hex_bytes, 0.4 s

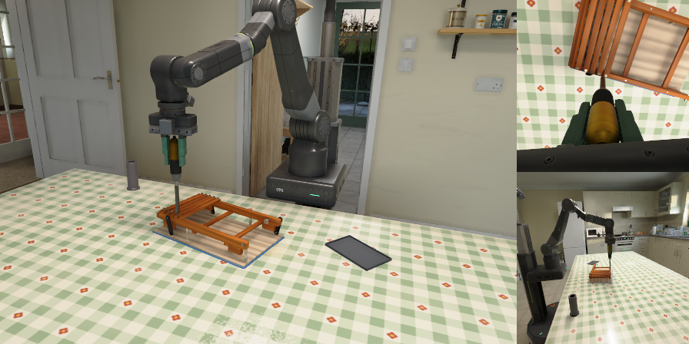R -209 276 922, 1 100 0, 98 -1 -22, 29. Base. Camera 504, 1 31 95, 100 -3 0

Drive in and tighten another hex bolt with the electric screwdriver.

8297D580D8167F99E1D32800800800
